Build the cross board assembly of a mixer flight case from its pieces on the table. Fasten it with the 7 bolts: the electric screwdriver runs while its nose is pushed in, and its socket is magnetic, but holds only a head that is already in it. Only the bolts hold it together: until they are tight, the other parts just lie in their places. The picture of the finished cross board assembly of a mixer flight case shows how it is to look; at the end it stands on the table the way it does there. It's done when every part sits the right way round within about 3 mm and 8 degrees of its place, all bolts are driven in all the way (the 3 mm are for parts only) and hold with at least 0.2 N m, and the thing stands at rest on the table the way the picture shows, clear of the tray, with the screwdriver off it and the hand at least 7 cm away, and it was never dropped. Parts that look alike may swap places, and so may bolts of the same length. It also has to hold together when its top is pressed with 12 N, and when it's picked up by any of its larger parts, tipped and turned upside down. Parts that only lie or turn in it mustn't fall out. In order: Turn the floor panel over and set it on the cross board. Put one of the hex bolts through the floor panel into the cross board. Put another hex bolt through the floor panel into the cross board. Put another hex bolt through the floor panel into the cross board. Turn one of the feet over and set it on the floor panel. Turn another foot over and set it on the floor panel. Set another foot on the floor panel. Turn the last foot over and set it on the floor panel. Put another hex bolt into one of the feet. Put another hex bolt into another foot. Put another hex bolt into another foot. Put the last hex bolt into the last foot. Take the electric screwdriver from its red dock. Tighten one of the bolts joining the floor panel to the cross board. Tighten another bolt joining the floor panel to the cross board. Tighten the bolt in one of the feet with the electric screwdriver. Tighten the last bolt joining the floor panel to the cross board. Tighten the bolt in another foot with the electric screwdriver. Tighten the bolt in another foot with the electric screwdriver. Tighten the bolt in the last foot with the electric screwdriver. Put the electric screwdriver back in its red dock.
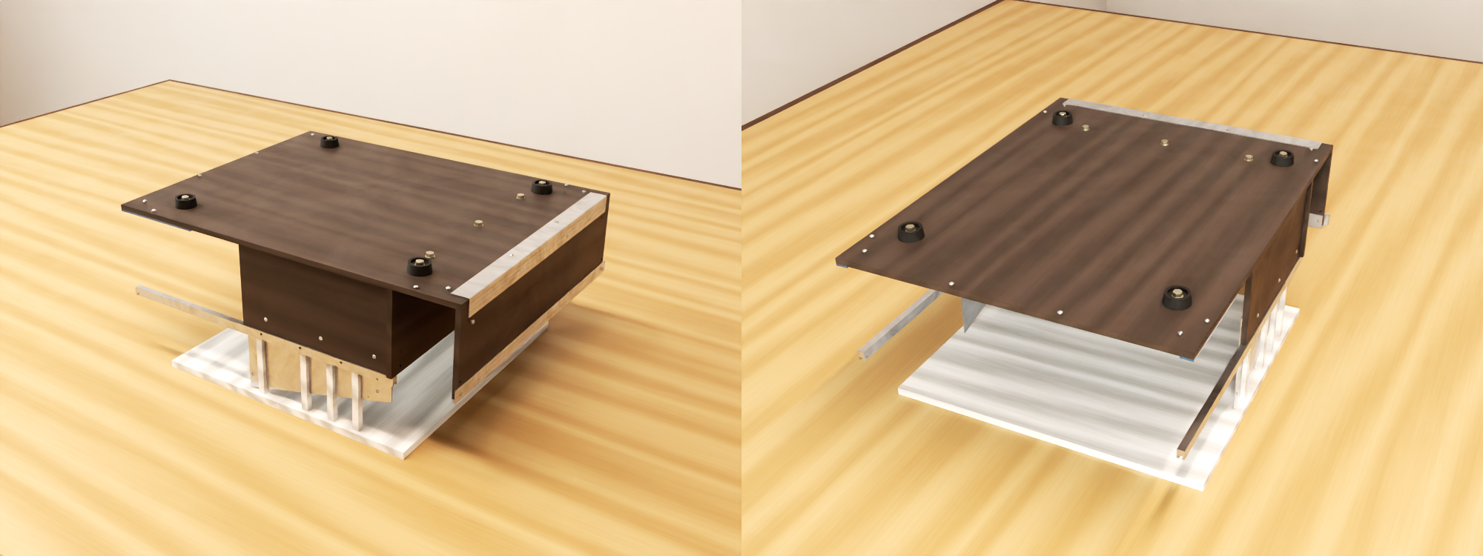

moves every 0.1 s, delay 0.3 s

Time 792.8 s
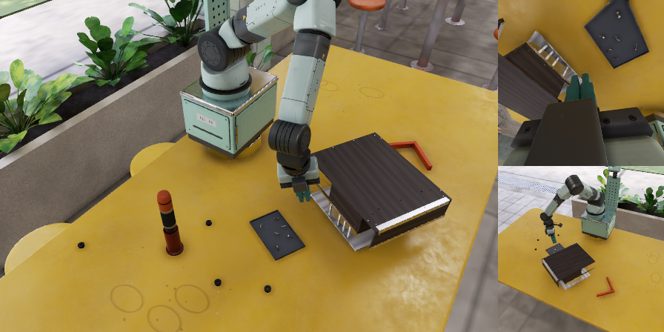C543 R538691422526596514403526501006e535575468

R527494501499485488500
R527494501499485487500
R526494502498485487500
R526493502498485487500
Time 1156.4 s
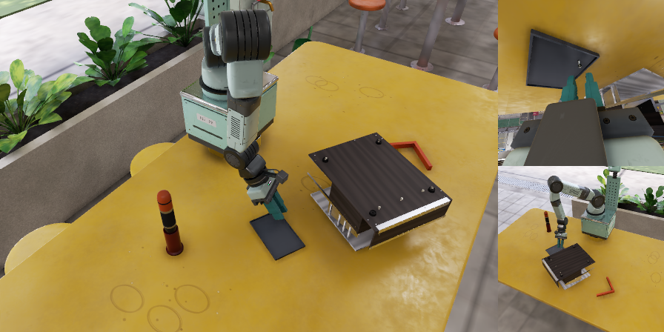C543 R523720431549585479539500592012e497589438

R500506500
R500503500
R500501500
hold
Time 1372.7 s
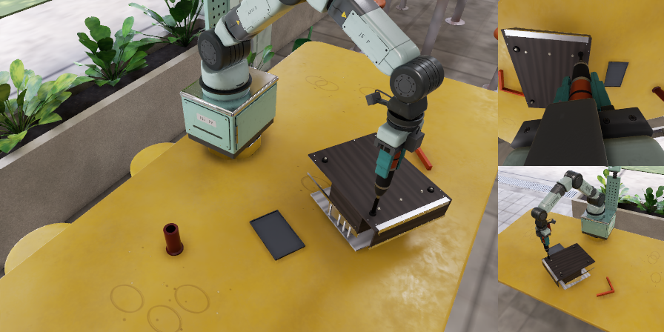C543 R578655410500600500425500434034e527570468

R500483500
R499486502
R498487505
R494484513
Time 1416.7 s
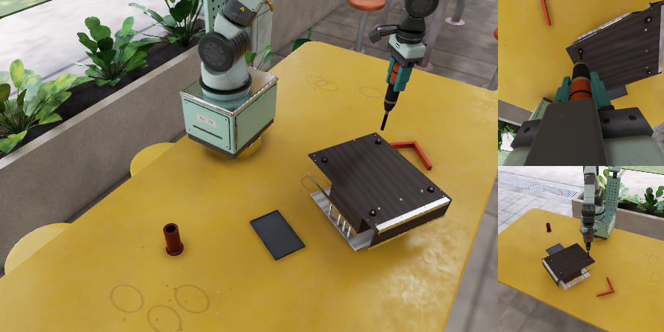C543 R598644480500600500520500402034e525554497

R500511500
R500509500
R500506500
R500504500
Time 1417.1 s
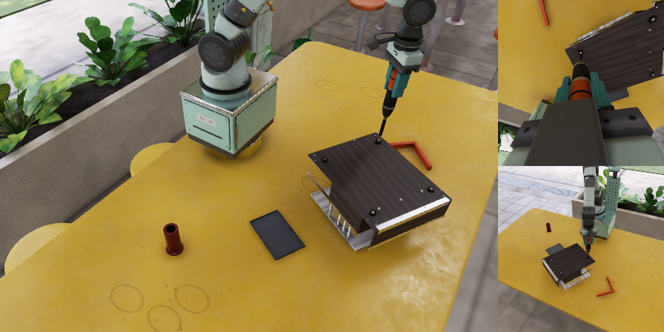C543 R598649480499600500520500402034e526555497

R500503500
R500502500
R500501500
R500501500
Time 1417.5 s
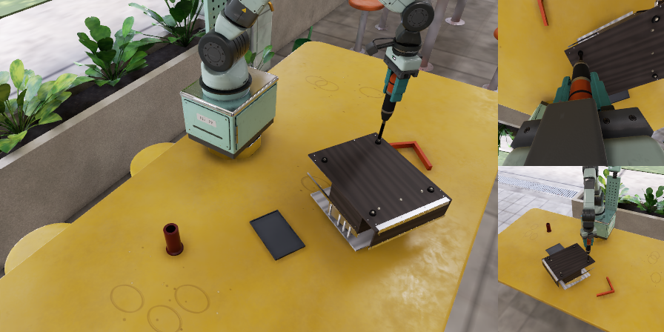C543 R598652480500600500520500402034e527556496

R500501500
R500501500
R500501500500502500500
R500501500500509500500
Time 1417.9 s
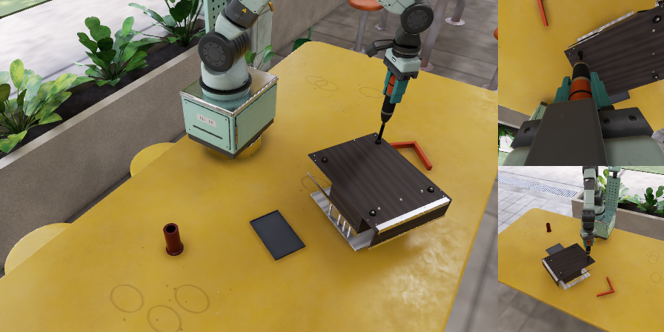C543 R598653480500600500520500402034e528556496

R500501500500516500500
R500501501500519500500
R500501500500519500500
R500501500500519500500
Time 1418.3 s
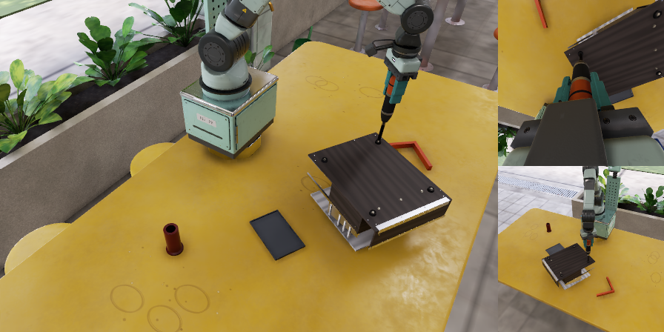C543 R598653480499600500512500401034e528556496

R500501499500520500500
R500501499500520500500
R500500499500520500500
R500500500500520500500
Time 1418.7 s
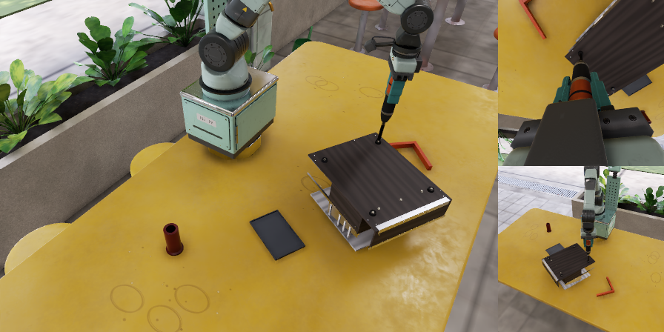C543 R598653480499600500484500401034e529556498

R500501500500520500500
R500500500500519500500
R500499500499519500500
R500498500500520500500
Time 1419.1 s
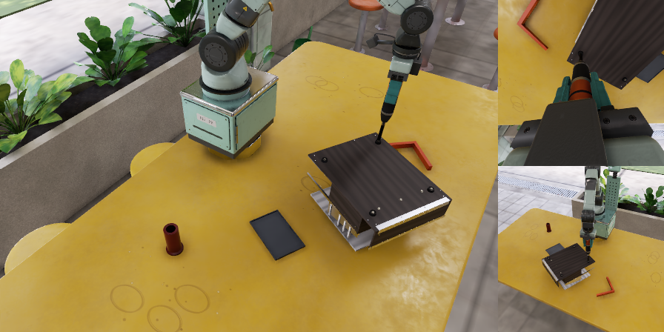C543 R598653480499600501456500410034e529556499

R500498500500518500500
R500499500500511500500
hold
hold
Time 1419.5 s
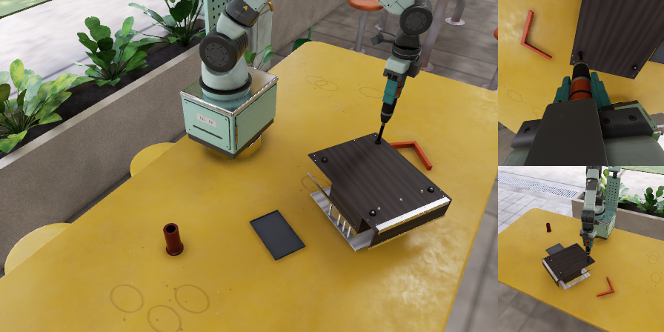C543 R598654480499600500436500423034e530556501

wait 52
R500501500
R500502500
R500503500
R500504500
R500504500
R500504500
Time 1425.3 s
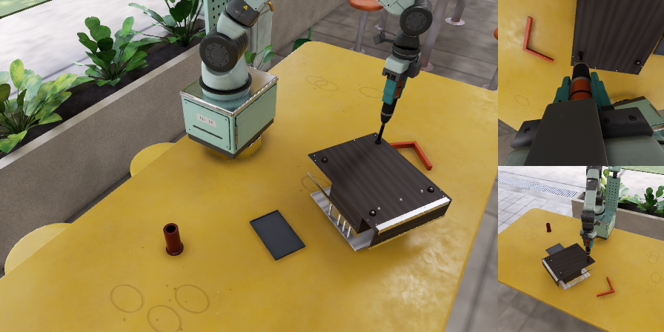C543 R598654480499600500429500430034e530556502

hold
hold
hold
hold
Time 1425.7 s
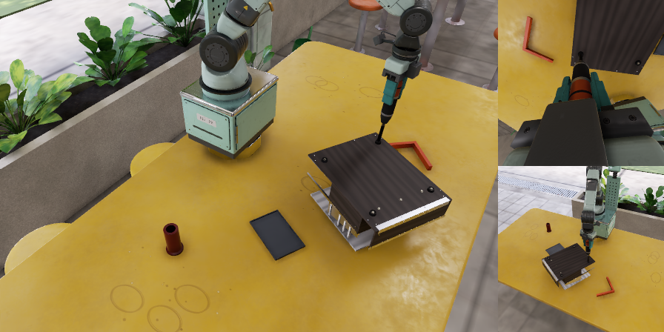C543 R598654480499600500429500430034e531556502

hold
R499504500
hold
hold
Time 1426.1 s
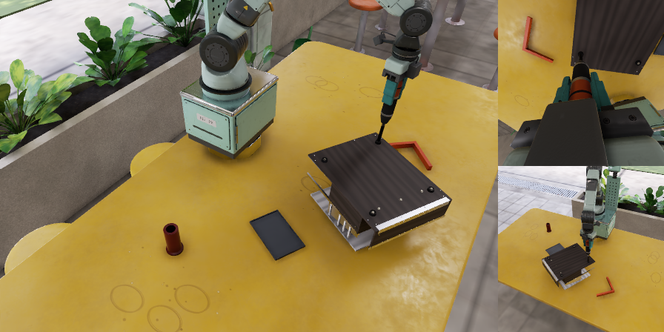C543 R598654480499600500429500430034e531557502

hold
hold
hold
hold
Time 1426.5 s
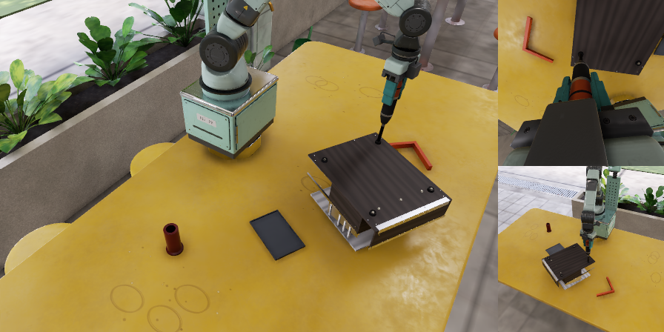C543 R598655480499600500429500430034e530556502

R500504500
hold
hold
hold
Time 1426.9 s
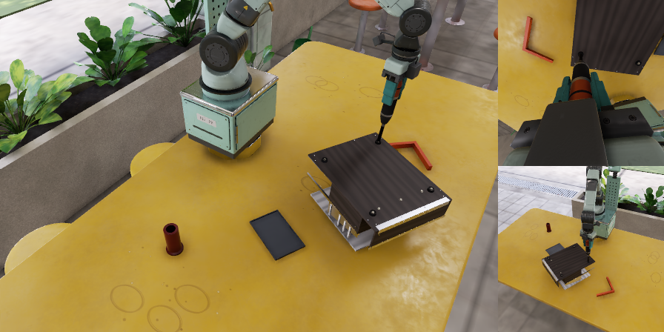C543 R598655480499600500429500430034e530556502

hold
hold
hold
hold
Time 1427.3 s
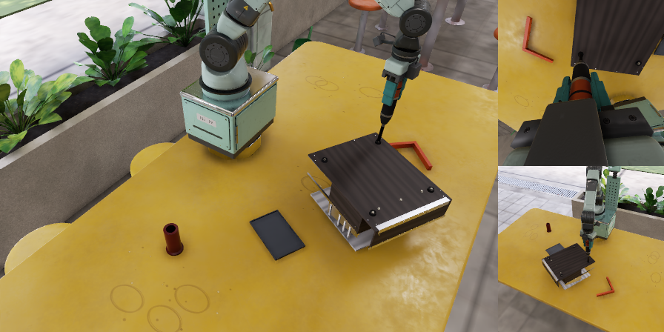C543 R598655480499600500429500430034e531557502

hold
R500504500
hold
hold
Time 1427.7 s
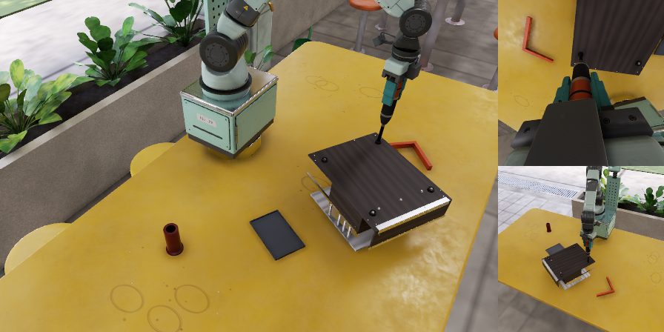C543 R598655480499600500429500430034e531557502

hold
hold
hold
hold
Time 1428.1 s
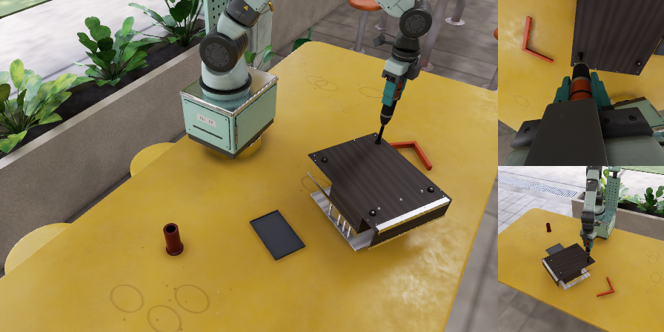C543 R598655480499600500429500430034e531557501

hold
hold
R499504500
hold
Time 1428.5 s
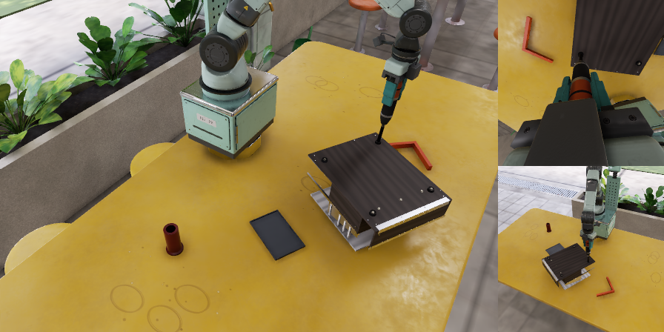C543 R598655480499600500429500430034e531557501

hold
hold
hold
hold
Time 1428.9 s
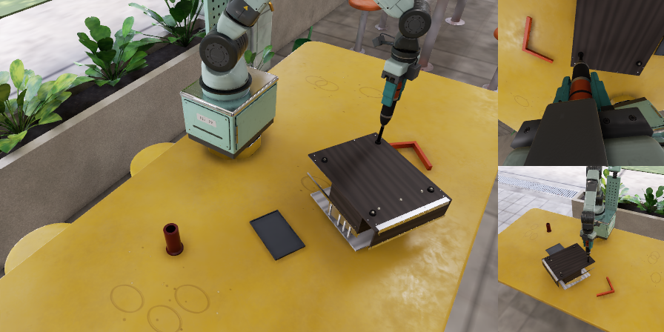C543 R598656480499600500429500430034e531557501

R500503500
hold
hold
hold
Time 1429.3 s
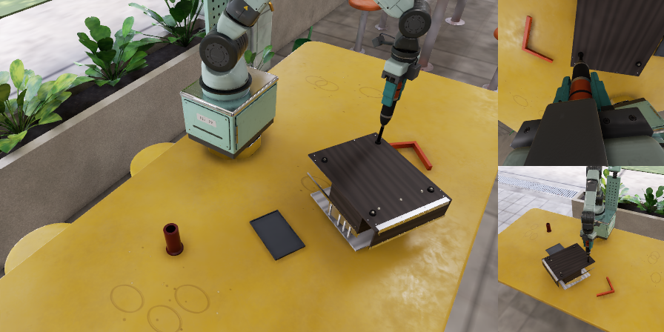C543 R598656480499600500429500429034e531557501

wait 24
R500500500
R500498500
R500499500500498500500
R500500501500497500500
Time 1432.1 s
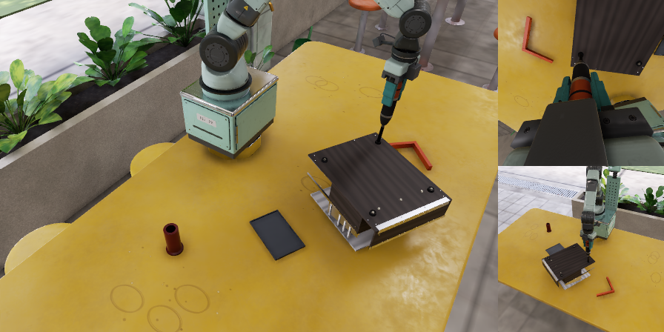C543 R598656480499600500429500430034e531557501

hold
R500499501500499500500
hold
R500498501
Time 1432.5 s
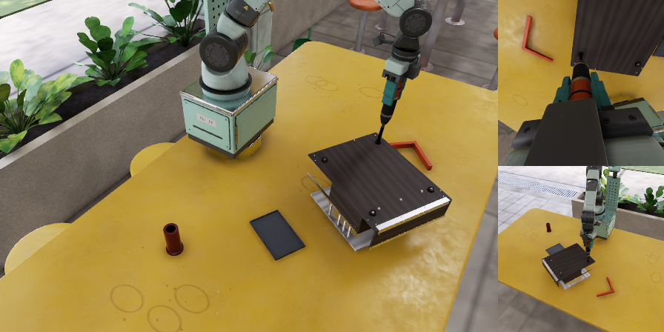C543 R598655480499600500430500428034e531557501

hold
R500497500
R500497500
hold
hold
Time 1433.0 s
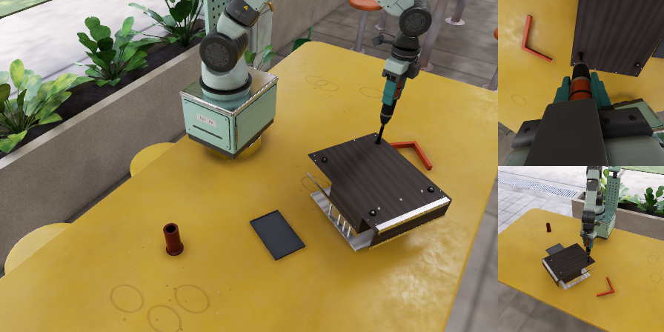C543 R598655480499600500431499428034e531556502

hold
hold
hold
hold
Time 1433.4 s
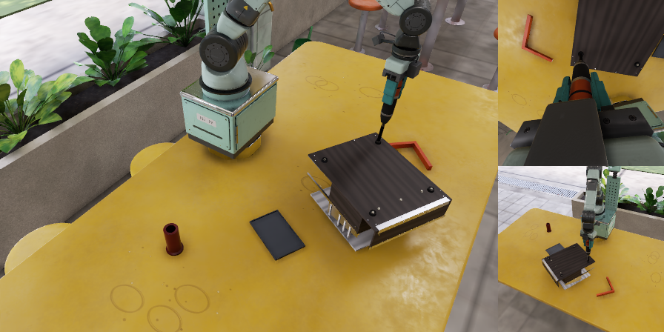C543 R598654480499600500431499428034e530556502

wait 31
R500498500
R500493500
R500488500
R500485500
R500485500
R498488497
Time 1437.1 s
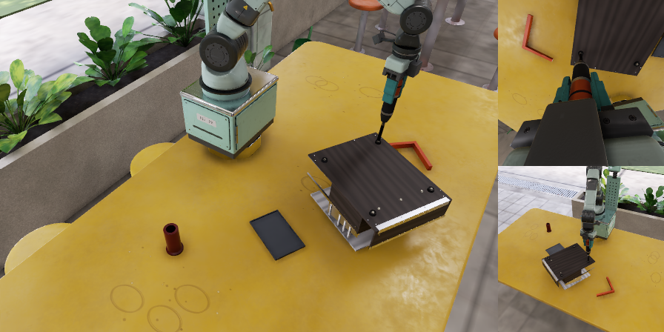C543 R598653480499600500431500428034e530556502

R495491493
R488491484
R480491476
R472491467
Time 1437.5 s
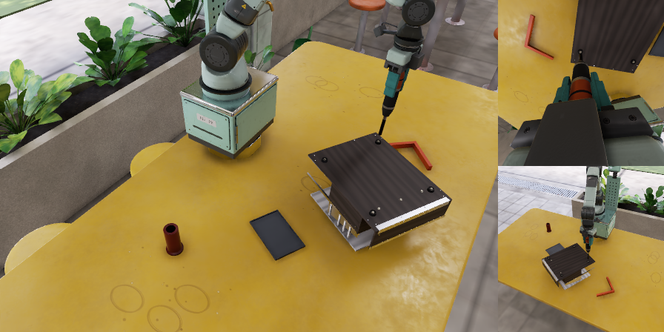C543 R598648479499600500431500428034e528555502

R467493462
R464496460
R463498461
R460498460
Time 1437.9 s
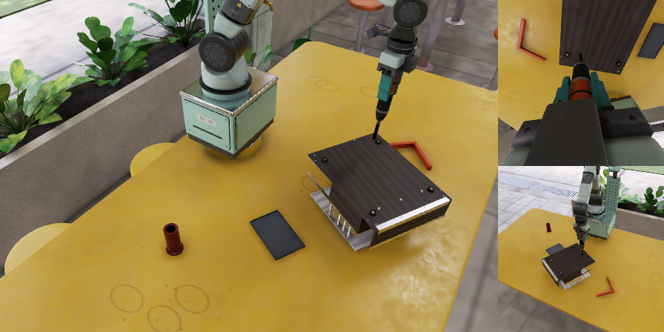C543 R589645468499600500431500428034e523552500

R459499462
R459500465
R457500466
R455501467
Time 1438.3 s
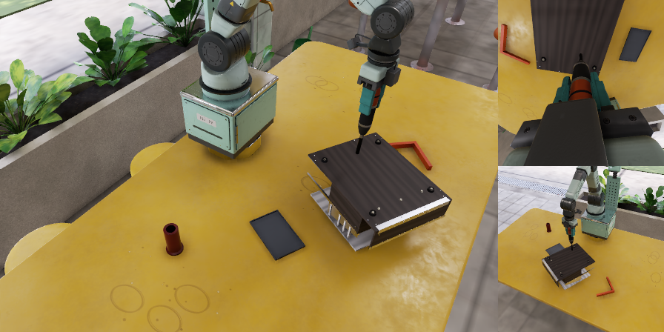C543 R573644452499600500431500428034e515550496

R455501469
R454502471
R453502472
R452502474
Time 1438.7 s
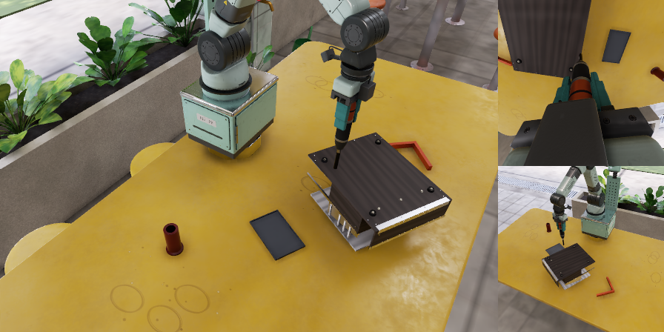C543 R555645438499600500431500428034e509548492

R451503475
R450503477
R449504479
R448504481
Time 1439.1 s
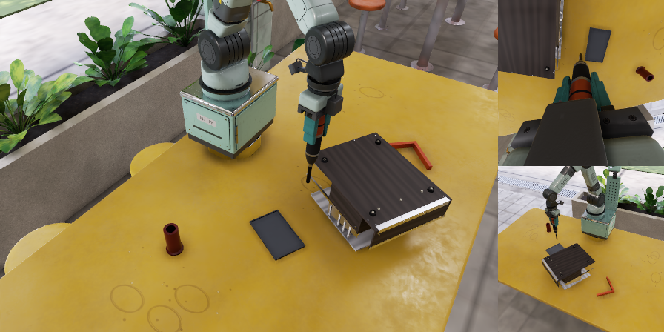C543 R536646426499600500431500428034e503548489

R449504483
R448504484
R446505486
R447505488
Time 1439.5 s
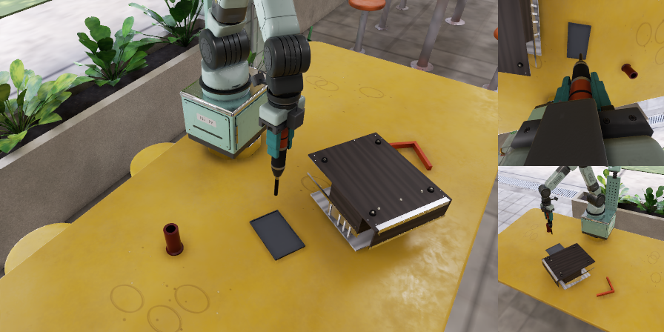C543 R514648418500600500431500428034e498548486

R447505490
R447506491
R446507492500500500500
R446508494
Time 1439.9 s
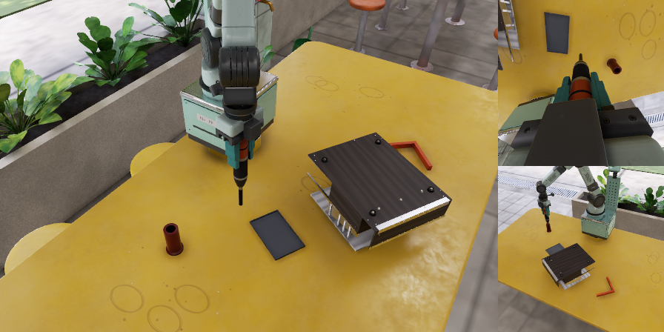C543 R492651412499600500431500428034e492549481

R446509495
R446511497
R451513498
R460518500
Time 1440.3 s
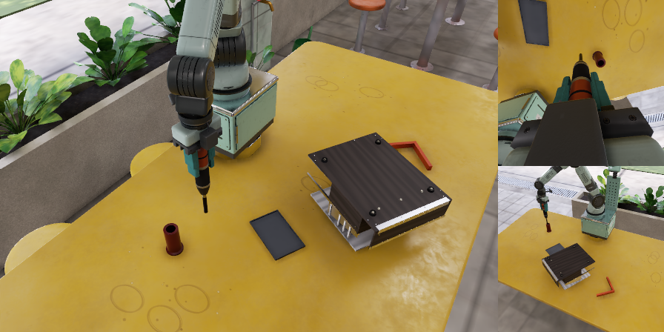C543 R473654409500600500431500428034e486550476

R471521500
R485518500
R495513500
R500506500
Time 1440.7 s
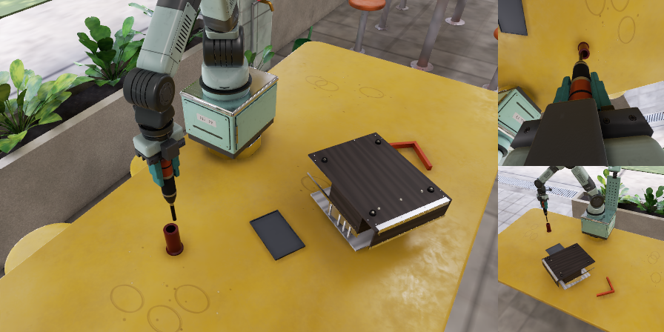C543 R451661408500600500431500428034e478554469

hold
hold
hold
hold
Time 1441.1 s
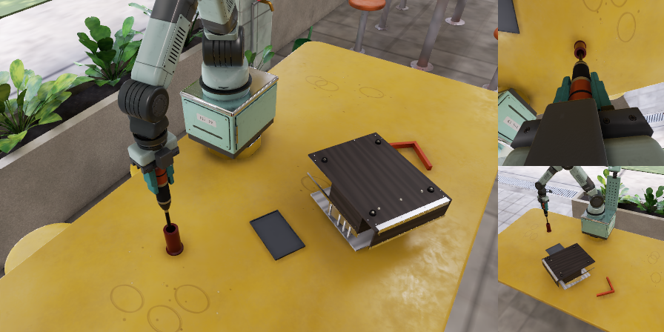C543 R449666408499600500431500428034e476557466

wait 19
R500500500
R500502500
R500507500
R501514500
R501522500
R500528500
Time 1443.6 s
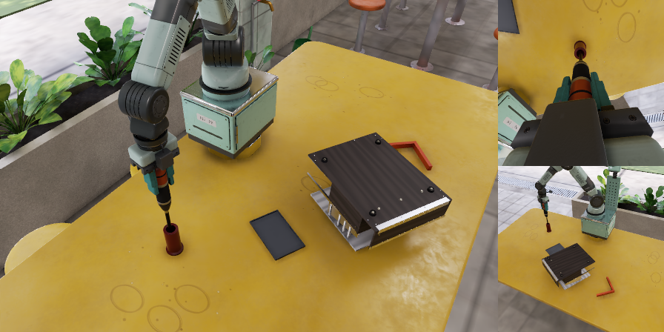C543 R449667408499600500431500428034e476557465

R500530500
R500529500
R500526500
R500521500
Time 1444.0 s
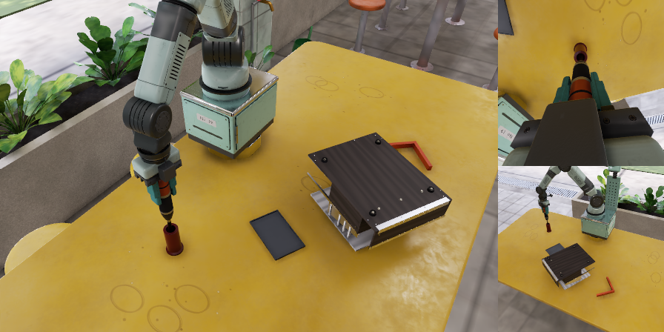C543 R449677408499600500431500428034e475560461

R500515500
R500509500
R500505500
hold
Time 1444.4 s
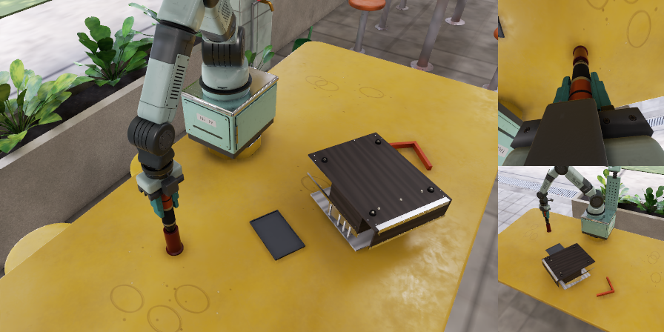C543 R449687408499600500431500428034e473566454

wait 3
Re490500502
R500500500500500500518
R500502500
hold
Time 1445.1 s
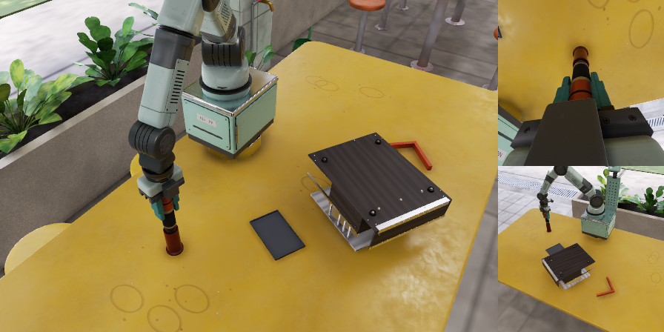C543 R449689408499600500431500428034e473567453

hold
hold
R500495500
R500489500
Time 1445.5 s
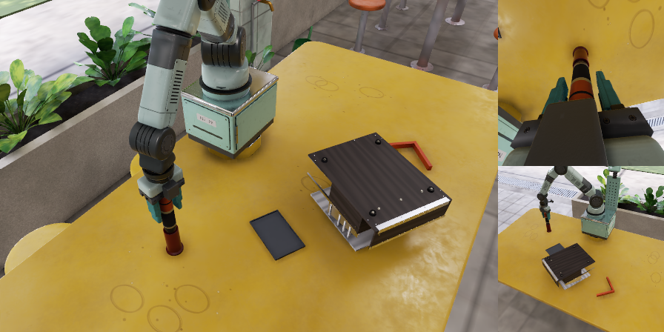C543 R449690408499600500431500428052e471567453

R500478500
R500467500
R500461500
R500461500
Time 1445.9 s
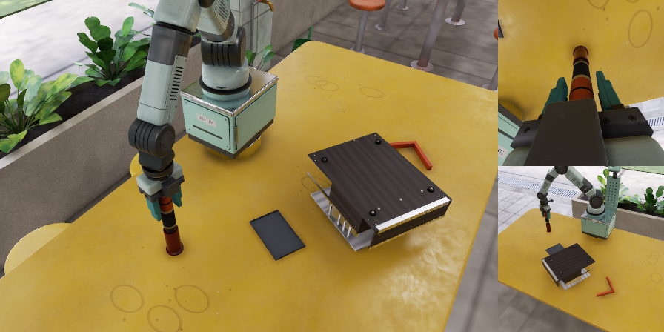C543 R449688408499600500431500428052e471566454

R500469500
R500479500
R499489500
hold
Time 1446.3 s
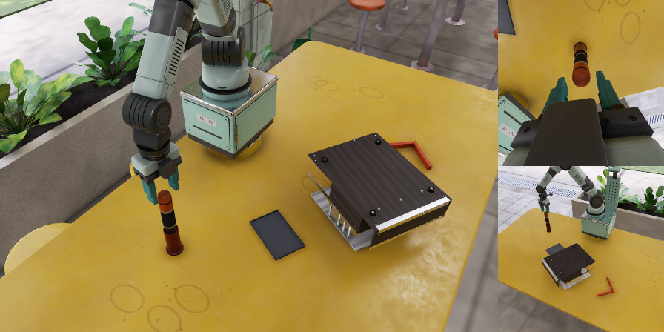C543 R449671408499600500431499428052e473559463

hold
hold
hold
Re495500501
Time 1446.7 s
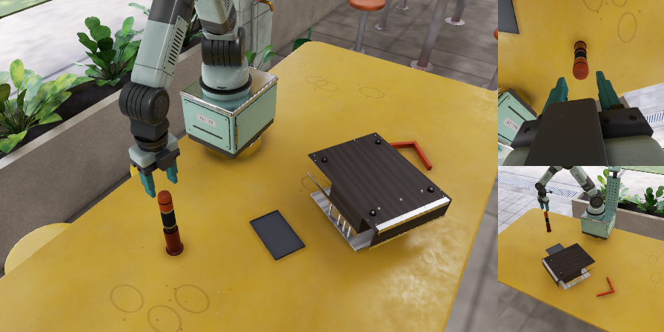C543 R449667408499600500431500428052e474557466

hold
hold
hold
hold
hold
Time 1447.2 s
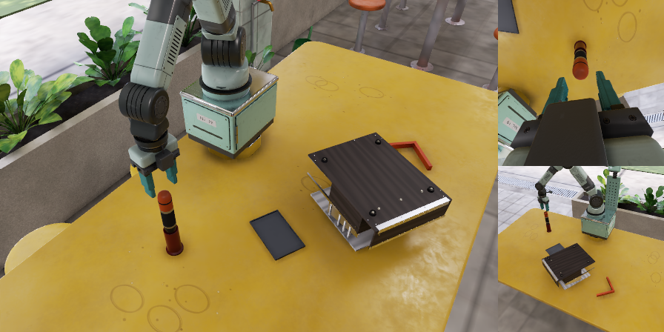C543 R449667408499600500431500428052e472557466

hold
hold
hold
hold
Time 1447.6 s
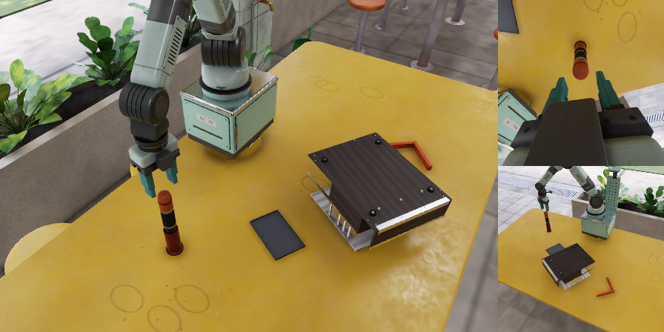C543 R449667408499600500431500428052e472557466

hold
hold
hold
hold
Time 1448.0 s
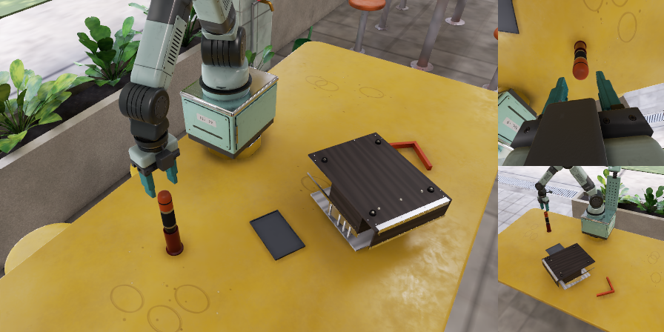C543 R449667408499600500431500428052e472557466

done
